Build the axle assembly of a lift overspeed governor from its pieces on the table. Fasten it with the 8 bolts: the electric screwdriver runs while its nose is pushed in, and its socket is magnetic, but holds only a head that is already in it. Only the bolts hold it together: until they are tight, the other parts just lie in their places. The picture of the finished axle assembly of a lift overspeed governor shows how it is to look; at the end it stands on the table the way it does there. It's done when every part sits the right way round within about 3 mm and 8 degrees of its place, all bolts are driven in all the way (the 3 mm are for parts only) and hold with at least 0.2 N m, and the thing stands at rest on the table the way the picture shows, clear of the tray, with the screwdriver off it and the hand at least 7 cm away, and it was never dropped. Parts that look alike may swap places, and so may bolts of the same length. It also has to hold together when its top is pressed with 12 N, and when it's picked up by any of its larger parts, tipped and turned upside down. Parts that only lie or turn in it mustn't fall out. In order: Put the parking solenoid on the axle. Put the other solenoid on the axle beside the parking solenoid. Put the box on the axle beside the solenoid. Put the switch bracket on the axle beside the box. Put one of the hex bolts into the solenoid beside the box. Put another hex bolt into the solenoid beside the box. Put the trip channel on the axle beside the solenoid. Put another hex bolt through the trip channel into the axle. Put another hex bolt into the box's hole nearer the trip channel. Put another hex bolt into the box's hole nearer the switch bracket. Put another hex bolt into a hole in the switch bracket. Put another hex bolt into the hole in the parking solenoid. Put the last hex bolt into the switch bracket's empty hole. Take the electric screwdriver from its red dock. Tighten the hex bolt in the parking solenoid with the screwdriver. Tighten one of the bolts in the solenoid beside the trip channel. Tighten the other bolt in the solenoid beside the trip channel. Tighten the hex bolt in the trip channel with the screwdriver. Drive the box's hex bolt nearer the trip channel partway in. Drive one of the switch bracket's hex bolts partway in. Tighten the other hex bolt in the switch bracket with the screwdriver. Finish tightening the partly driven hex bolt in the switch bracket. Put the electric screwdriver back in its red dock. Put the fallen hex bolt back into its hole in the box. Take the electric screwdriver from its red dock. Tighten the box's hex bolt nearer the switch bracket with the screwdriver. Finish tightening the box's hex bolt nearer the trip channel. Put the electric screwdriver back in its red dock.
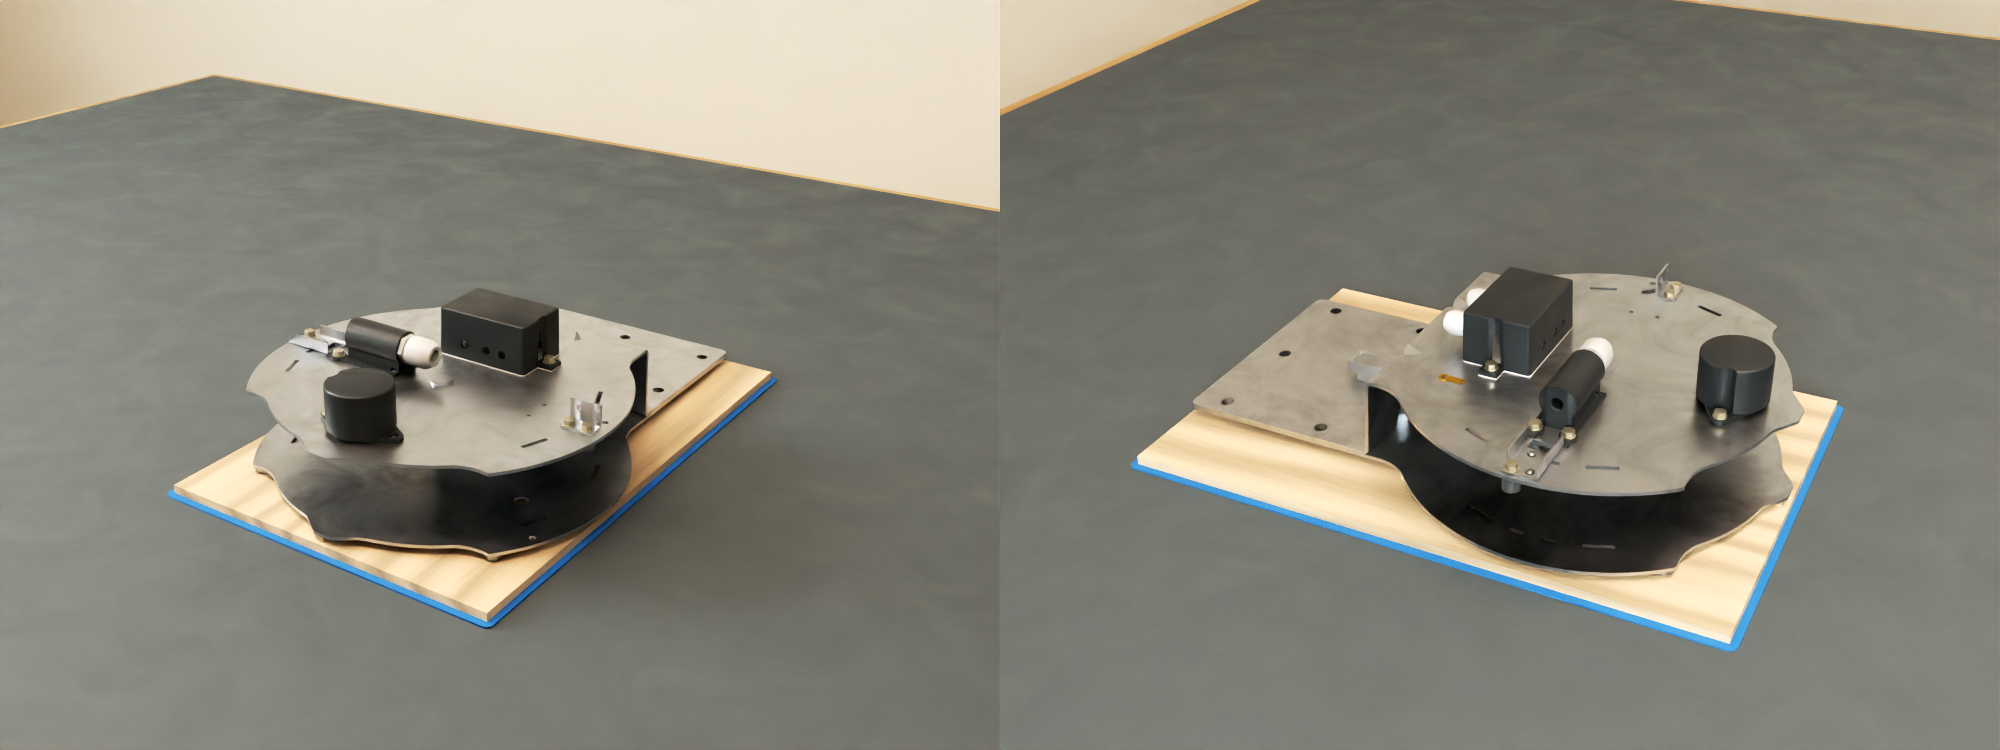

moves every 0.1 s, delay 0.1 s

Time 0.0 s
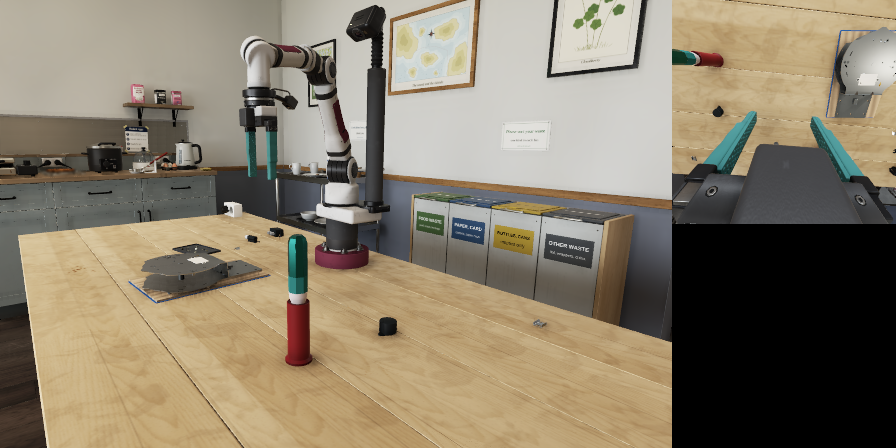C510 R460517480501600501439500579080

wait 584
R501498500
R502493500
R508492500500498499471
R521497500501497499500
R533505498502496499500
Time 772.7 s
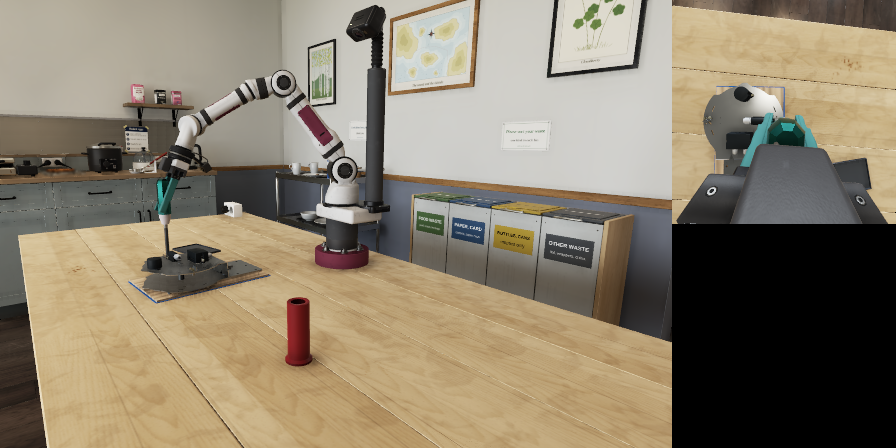C510 R379545537468591475439500579031

hold
hold
hold
hold
hold
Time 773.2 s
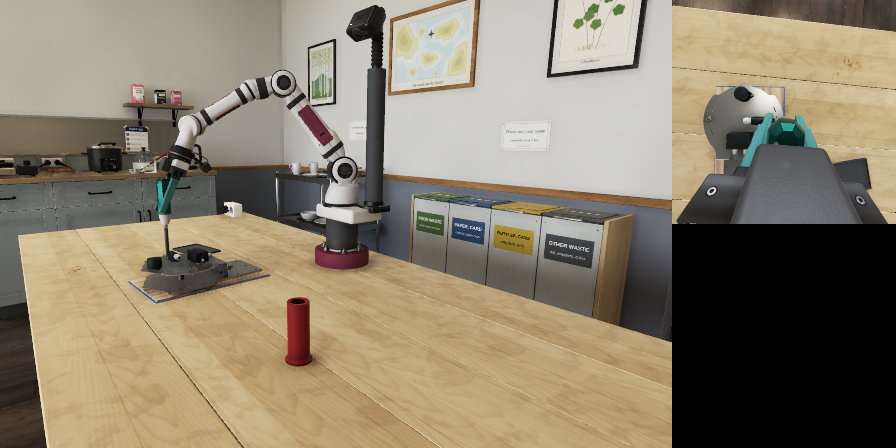C510 R379545537468591475439500579031

hold
hold
hold
hold
hold
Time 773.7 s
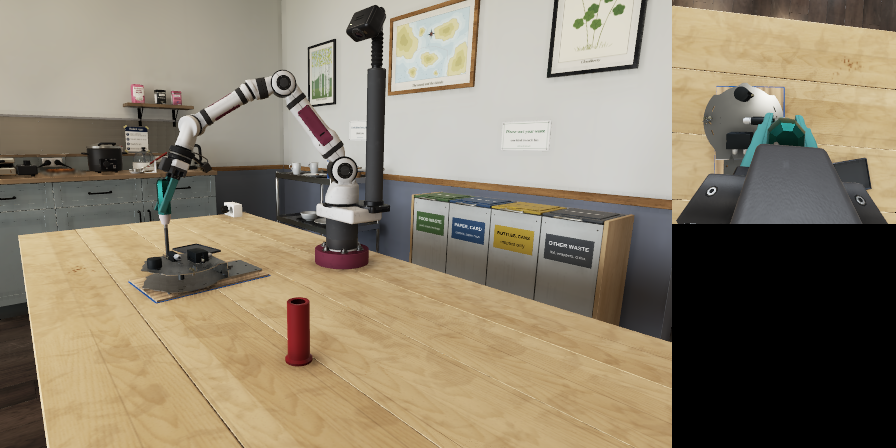C510 R379545537468591475439500579031

hold
hold
hold
hold
hold
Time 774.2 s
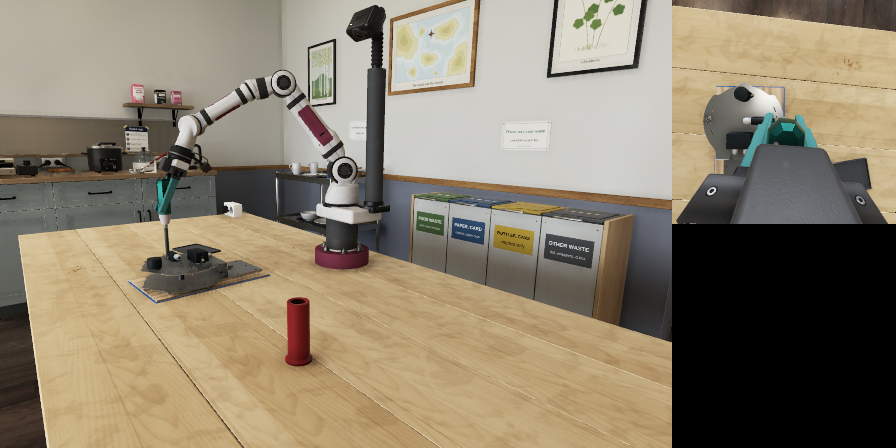C510 R379545537468591475439500579031

hold
hold
hold
hold
hold
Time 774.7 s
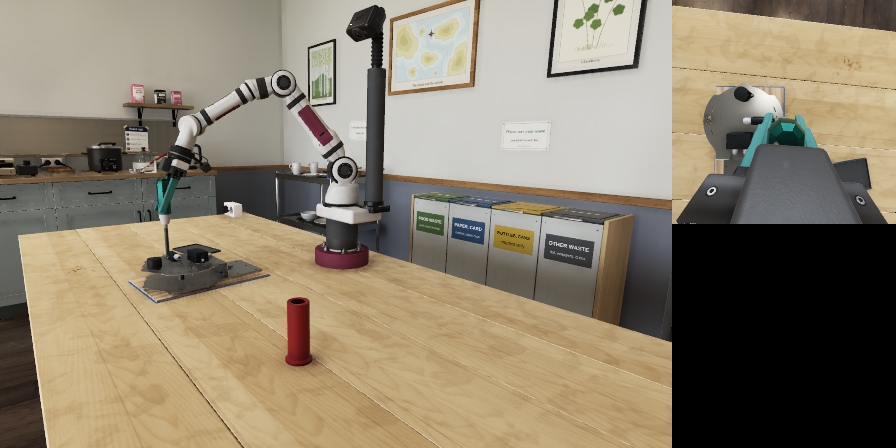C510 R379545537468591475439500579031

hold
hold
hold
hold
hold
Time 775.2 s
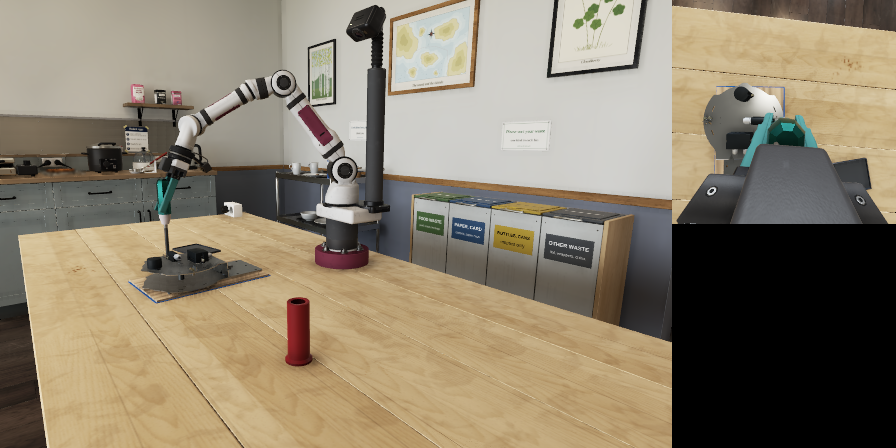C510 R379545537468591475439500579031

hold
hold
hold
hold
hold
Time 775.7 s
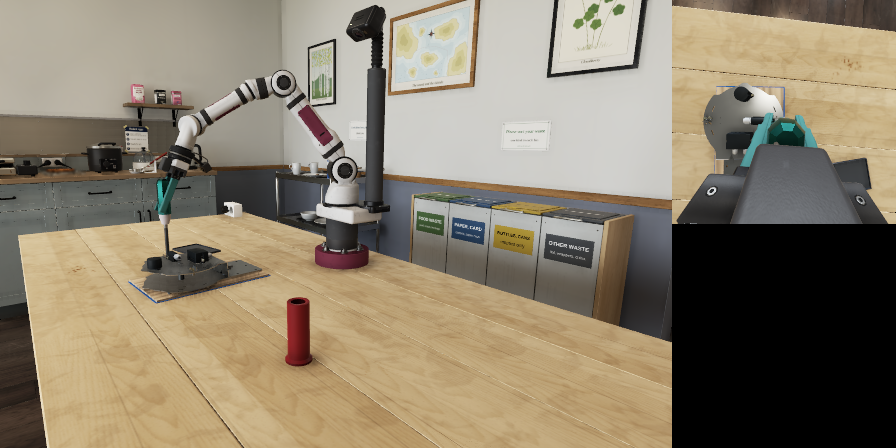C510 R379545537468591475439500579031

hold
hold
hold
hold
hold
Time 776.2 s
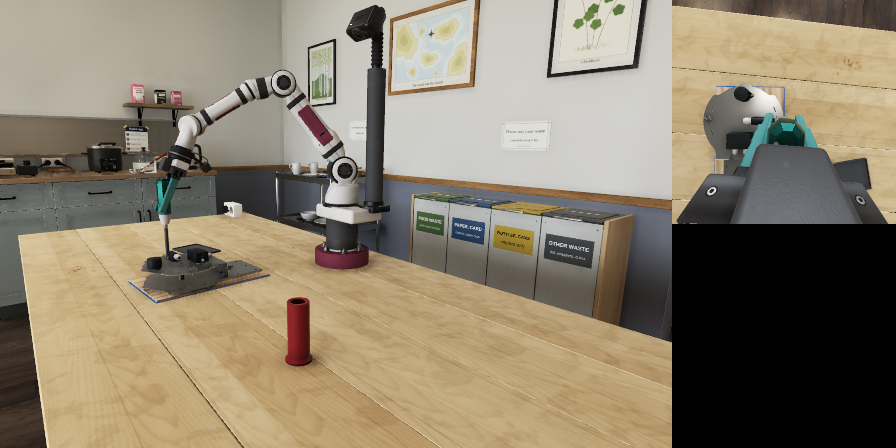C510 R379545537468591475439500579031

hold
R500501500
R499497499
R500492499
R503485498
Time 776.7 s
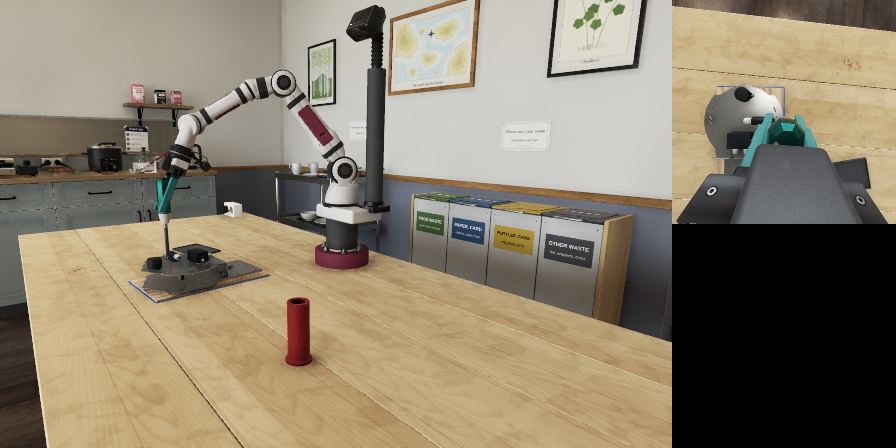C510 R379545537468591475439500579031

R511481497
R524484493
R534488490
R537492490
R532497492
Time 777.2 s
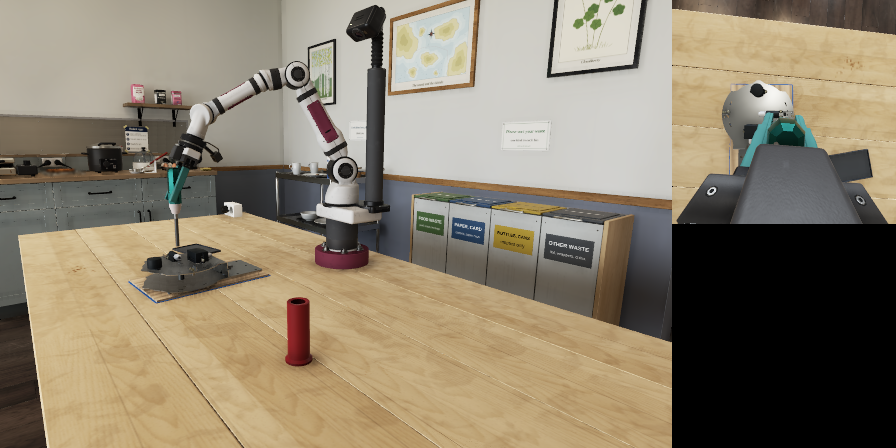C510 R388537534467591475439499579031

R522503495
R512506498
R506507499
R502505499
R500502500
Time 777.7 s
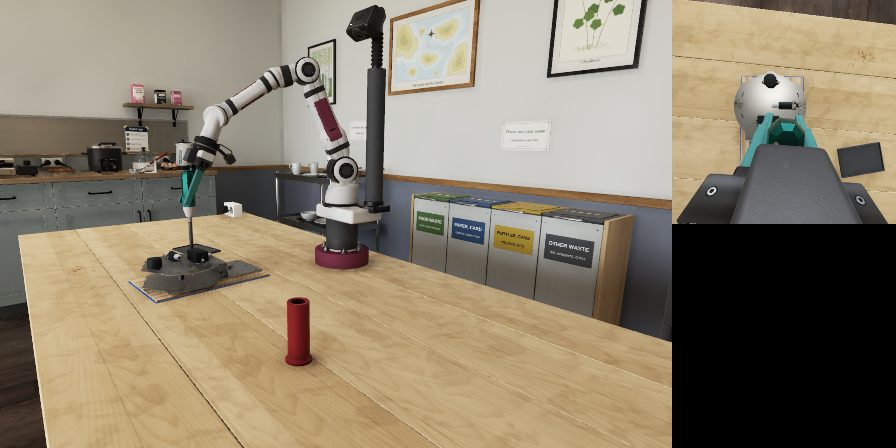C510 R398539532468591475439500579031

hold
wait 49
R501500500
R502502500
R502503499
R501504500
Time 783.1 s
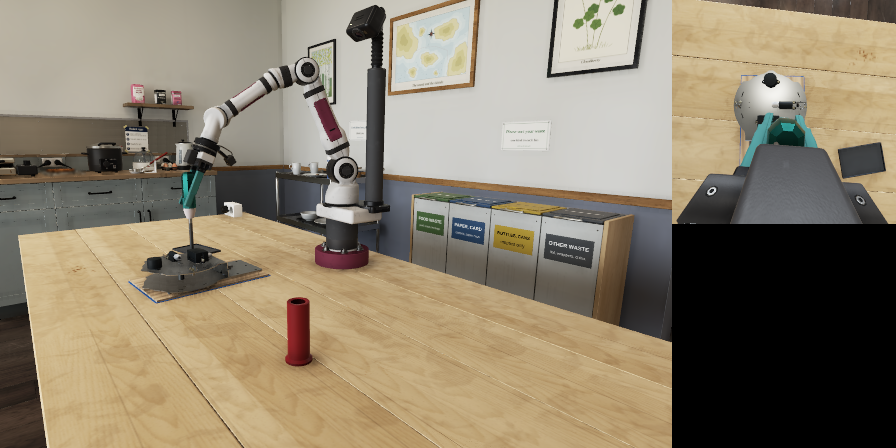C510 R399540532468591475439500579031

R500504500
R500503500
R500503500
R500502500
R500502500
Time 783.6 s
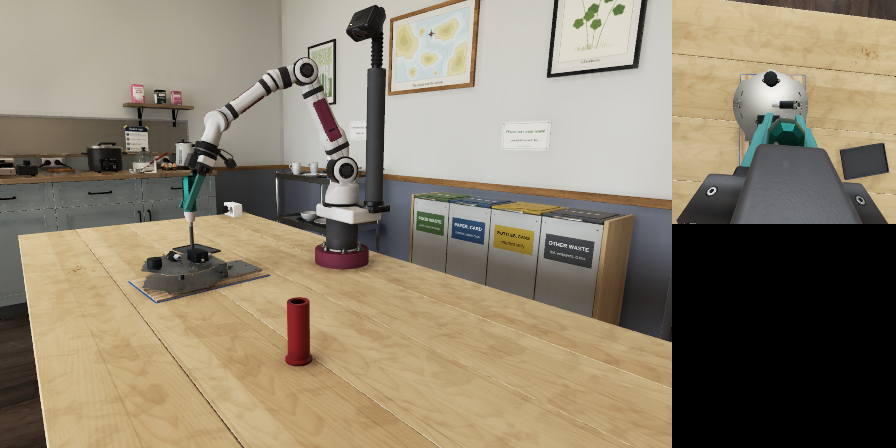C510 R399543532468591475439500579031

R500502499
R500503499
R501503499
hold
R500502500
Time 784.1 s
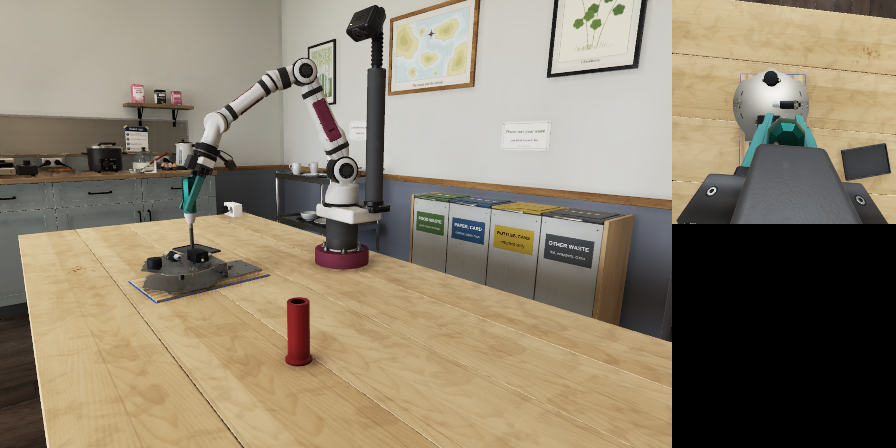C510 R399543531468591475439500579031

hold
hold
hold
R500500500
R500499500
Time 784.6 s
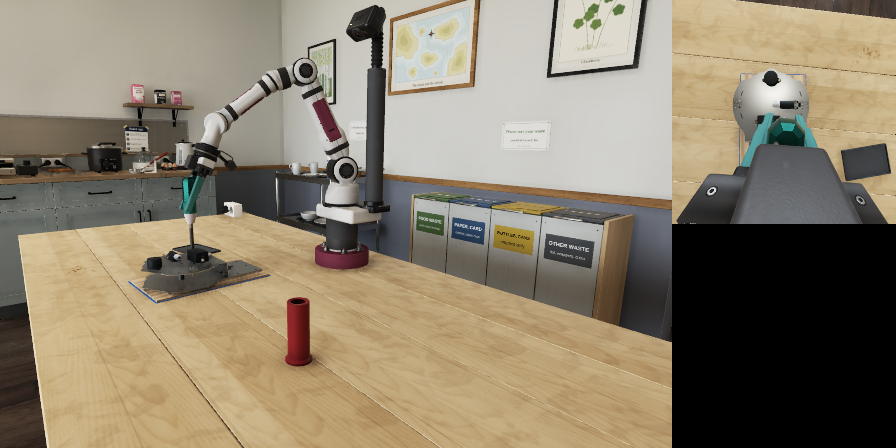C510 R399544531468591475439500579031

R500499500
R500499500
R500498500
hold
hold
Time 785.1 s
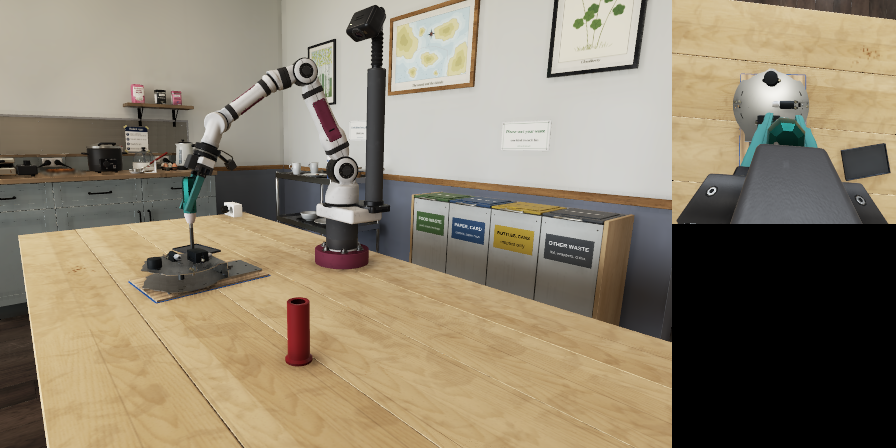C510 R399543531468591475439500579031

R500499501
hold
hold
hold
hold
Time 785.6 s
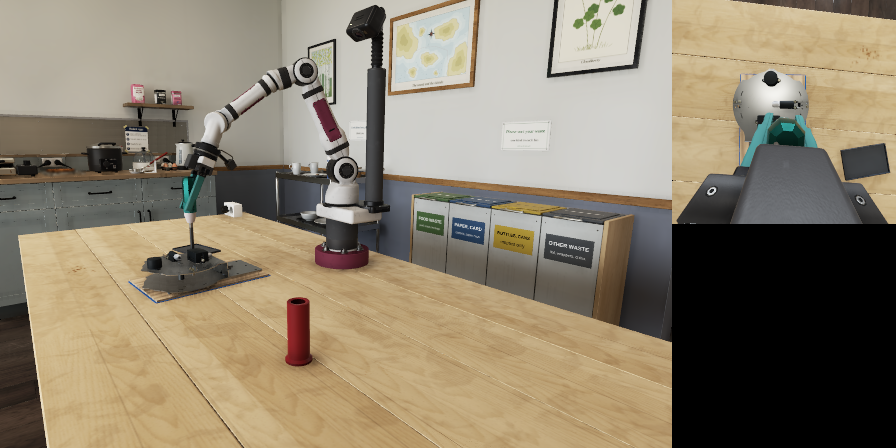C510 R399543531468591475439500579031

hold
hold
hold
hold
hold
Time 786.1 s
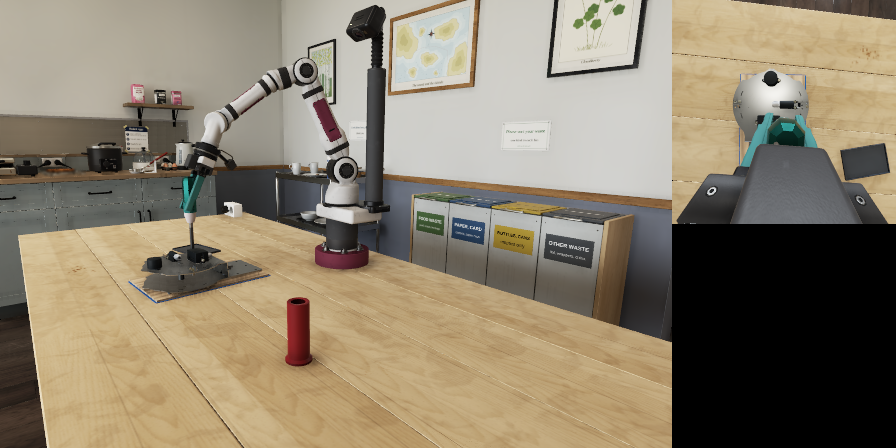C510 R399543531468591475439500579031

hold
hold
R500500500
R500501500
R501502500
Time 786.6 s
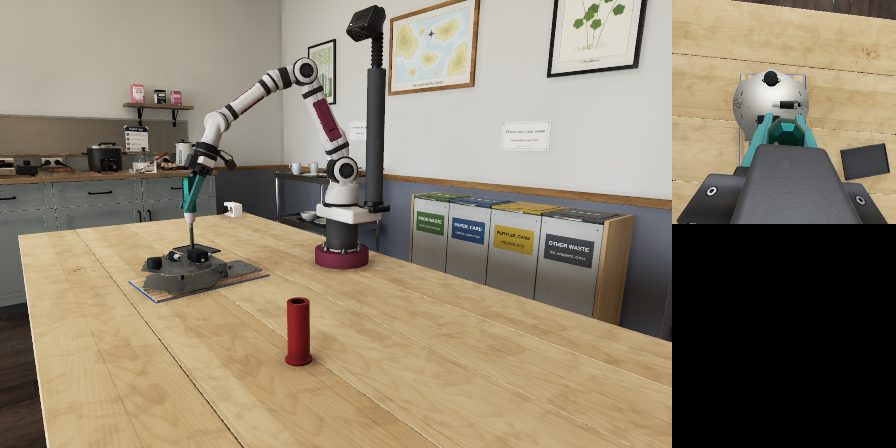C510 R399543531468591475439500579031

R500504500
R500505499
hold
hold
hold
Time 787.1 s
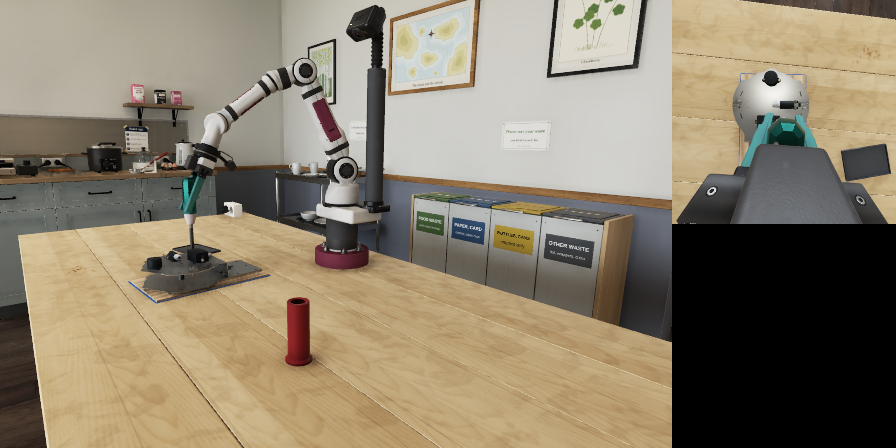C510 R399544531468591475439500579031

hold
hold
R500503500
hold
hold
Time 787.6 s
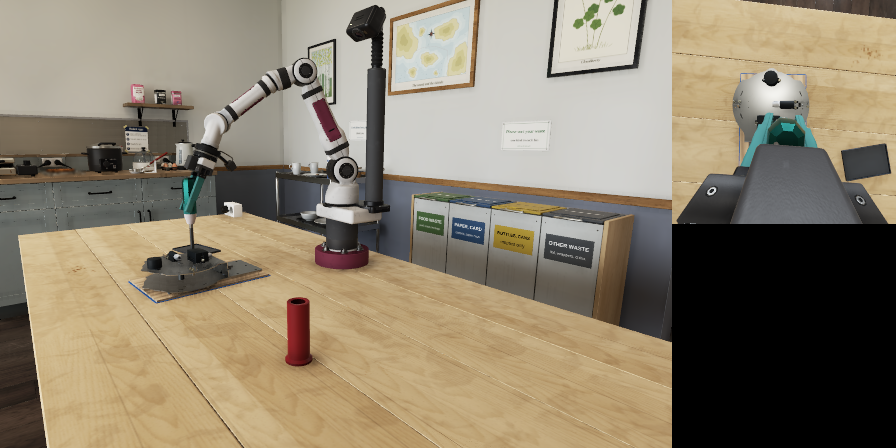C510 R399544531468591475439500579031

hold
hold
hold
hold
hold
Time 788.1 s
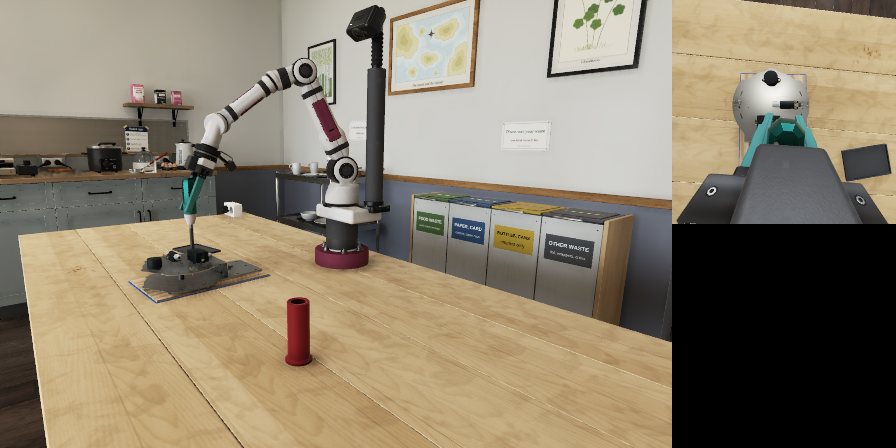C510 R399544531468591475439500579031

hold
hold
hold
hold
hold
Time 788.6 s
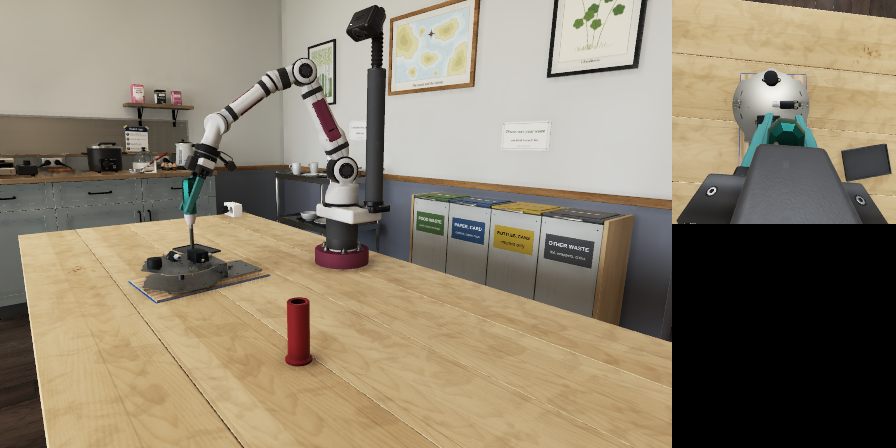C510 R399544531468591475439500579031

R500501500
R500500500
R500499500
R501499501
hold
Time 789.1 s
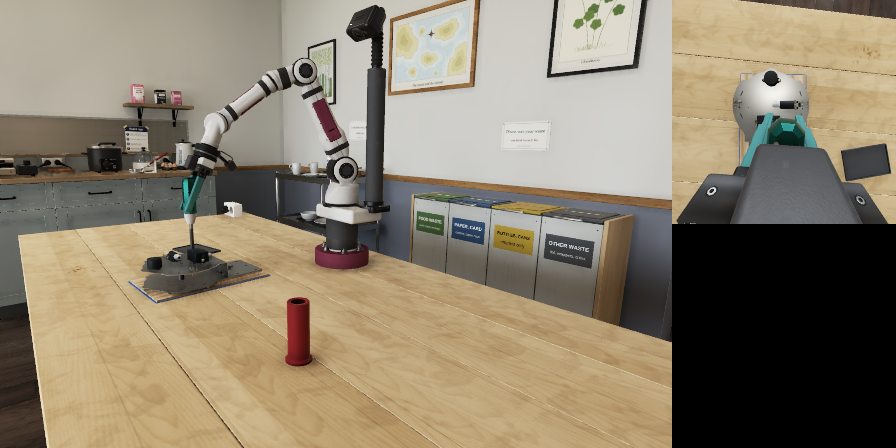C510 R399544531468591475439500579031

hold
hold
hold
hold
hold
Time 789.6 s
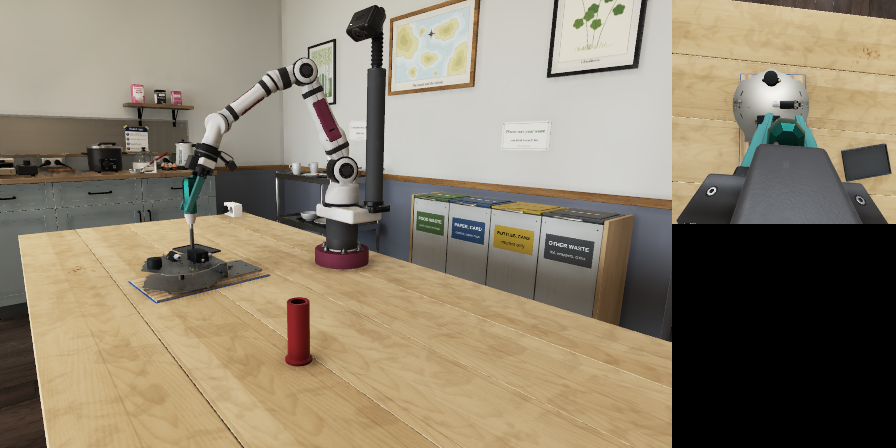C510 R399544531467591475439500579031

hold
hold
hold
hold
hold
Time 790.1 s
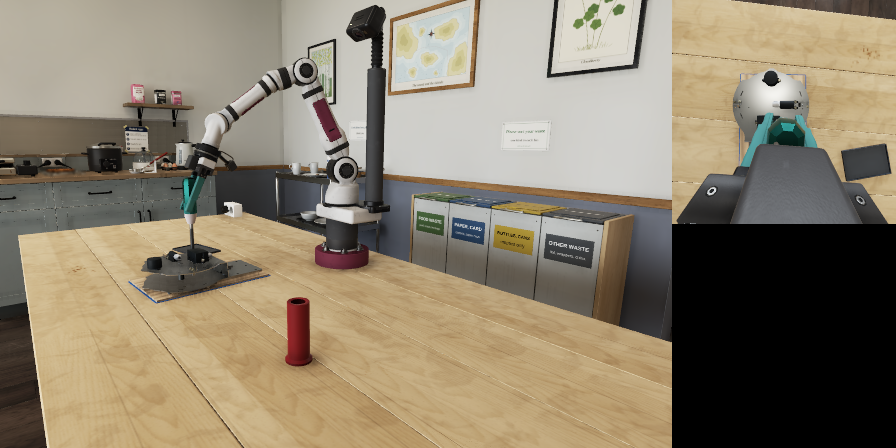C510 R399544531467591475439500579031

hold
hold
hold
hold
hold
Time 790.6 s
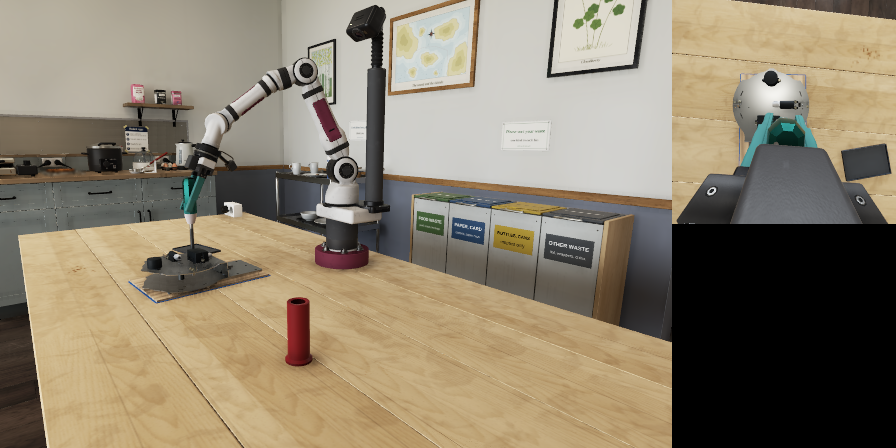C510 R399544531467591475439500579031

hold
hold
hold
hold
hold
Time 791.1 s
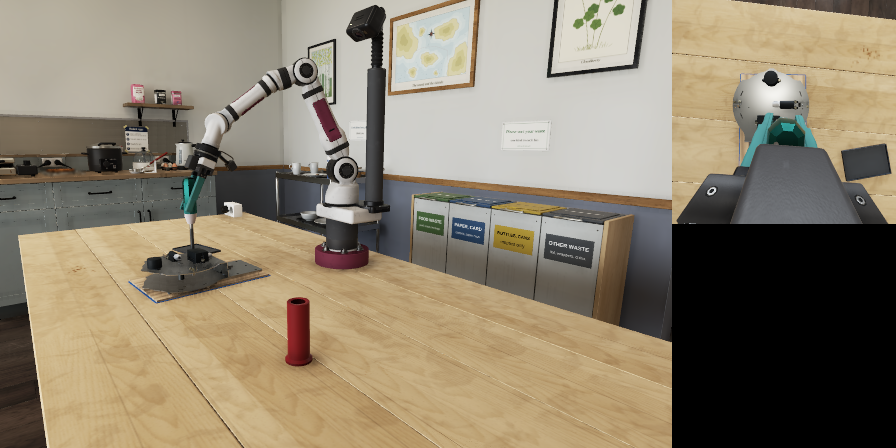C510 R399544531467591475439500579031

hold
hold
hold
hold
hold
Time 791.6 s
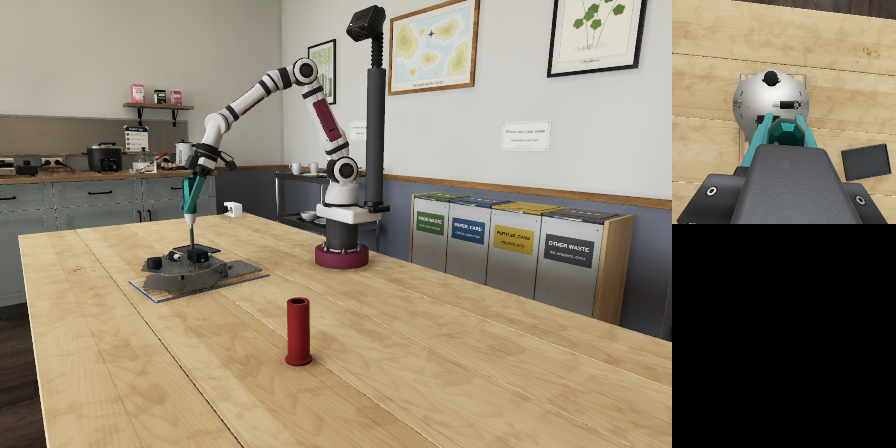C510 R399544531467591475439500579031

hold
hold
hold
hold
hold
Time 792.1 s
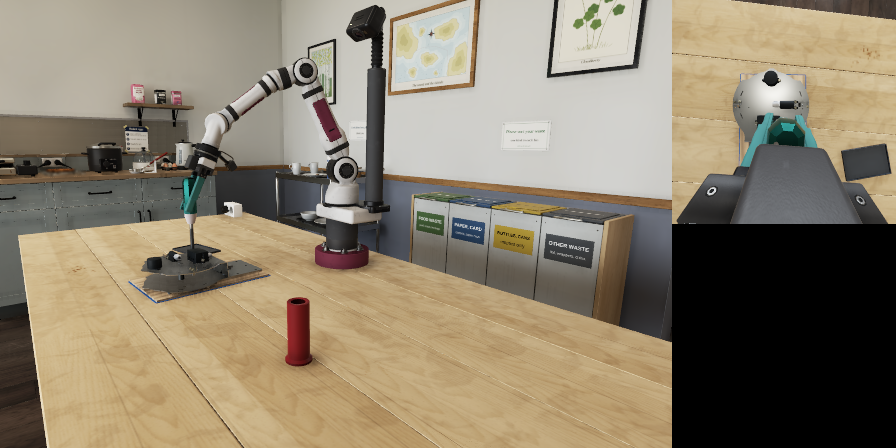C510 R399544531467591475439500579031

hold
hold
hold
hold
hold
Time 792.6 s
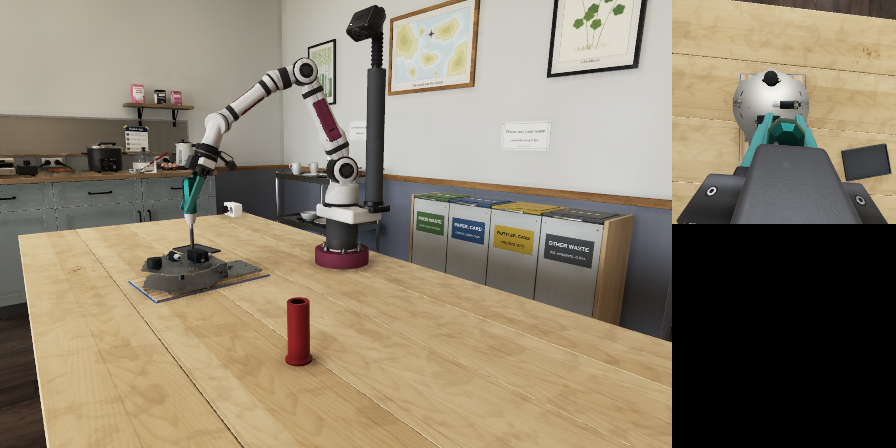C510 R399544531467591475439500579031

hold
hold
hold
hold
hold
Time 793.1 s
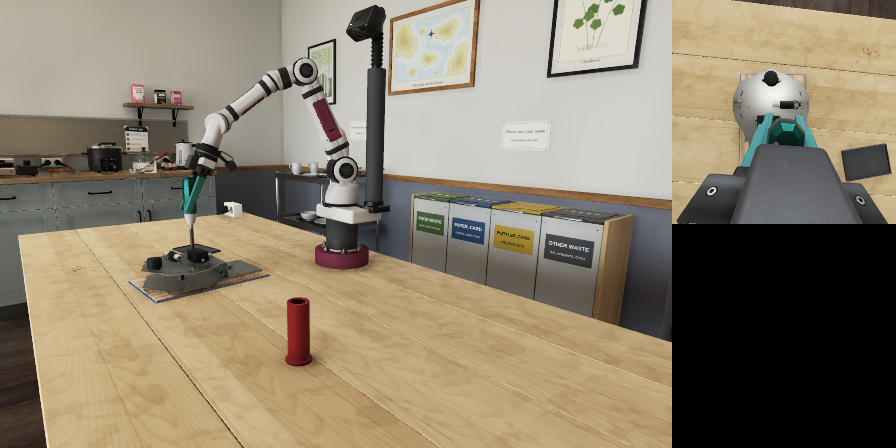C510 R399544531467591475439500579031

hold
hold
hold
hold
hold
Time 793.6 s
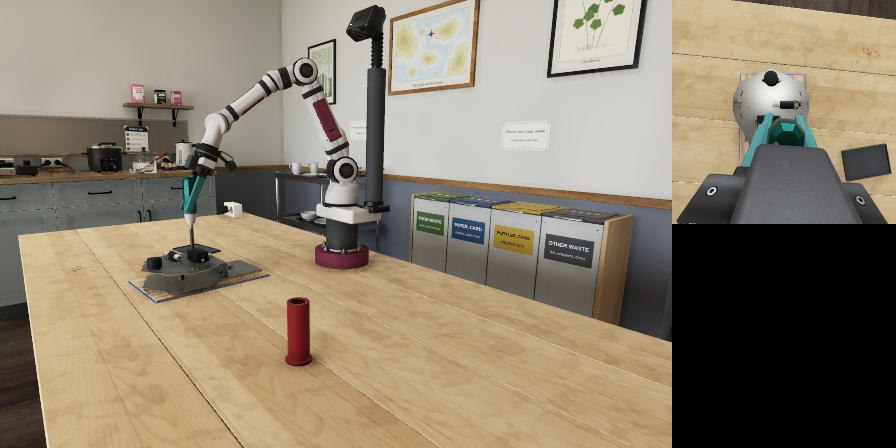C510 R399544531467591475439500579031

hold
hold
hold
hold
hold
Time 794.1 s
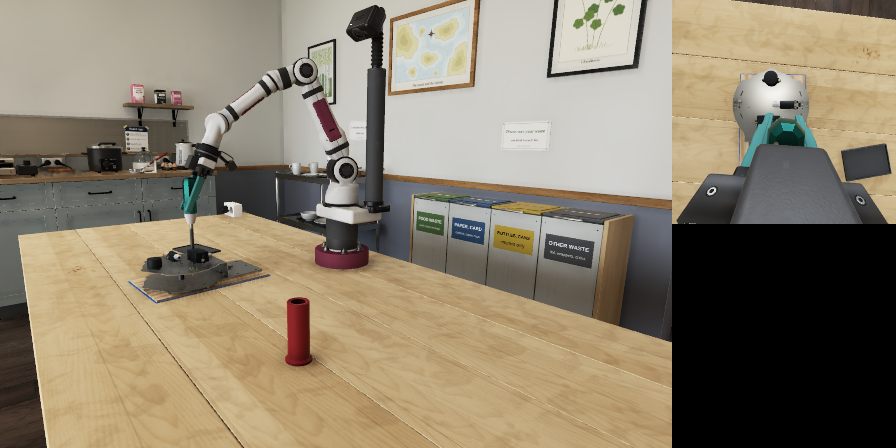C510 R399544531467591475439500579031

hold
hold
hold
R500498500
R500493500
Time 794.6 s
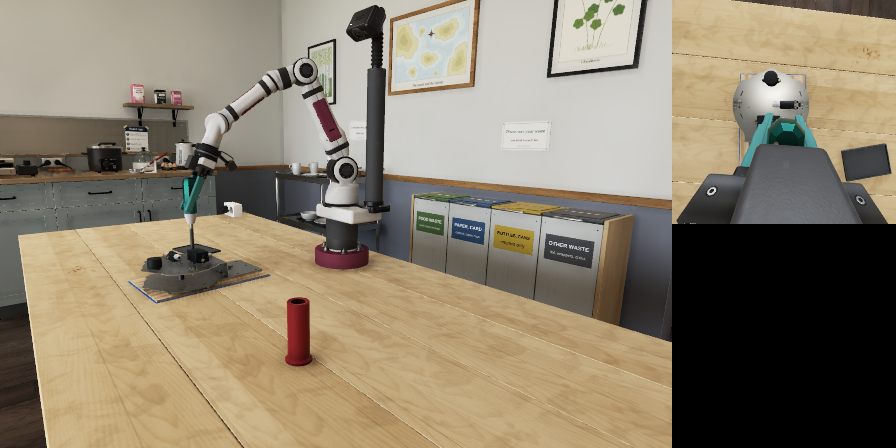C510 R399544531467591475439500579031

R500487501
R500482501
R502481497
R508484489
R516489481
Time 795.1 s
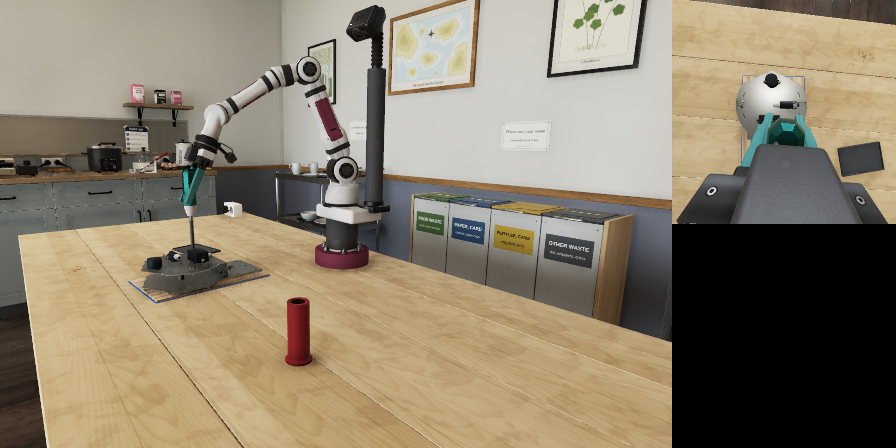C510 R399537531468591475439500579031

R523496474
R523503473
R516509480
R509512489
R504510496
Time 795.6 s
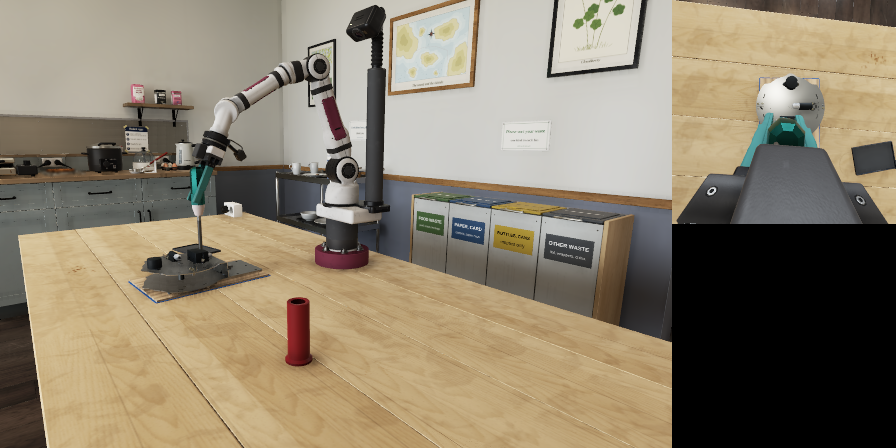C510 R409537520467591476439499579031

R502506499
hold
hold
hold
hold
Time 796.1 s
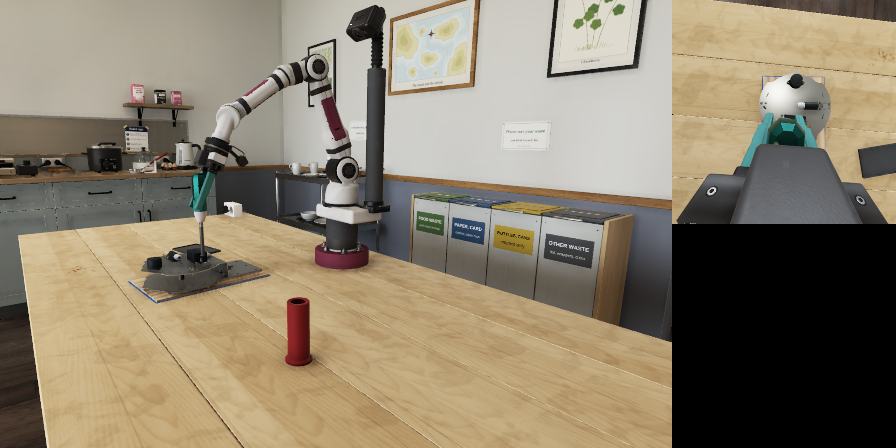C510 R410540518468591475439500579031

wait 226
R500498500
R500495499
R498492497
R489490492
R479490488
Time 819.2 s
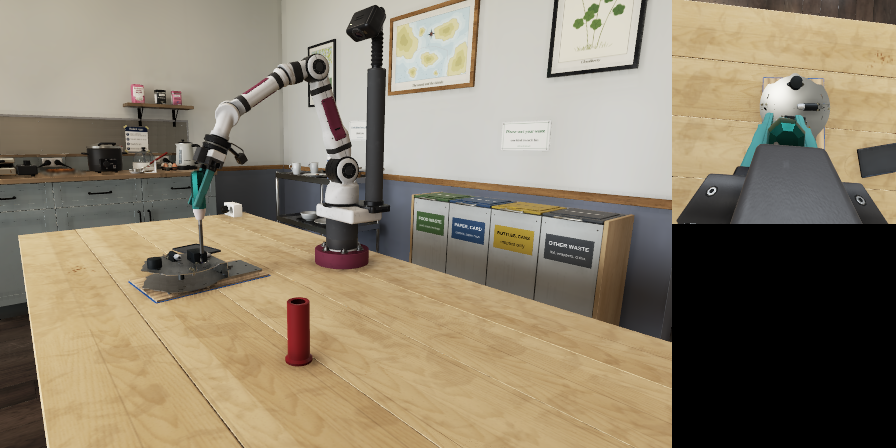C510 R409538517468591476439500579031

R472491486
R471493487
R476497491
R486501497
R500506505
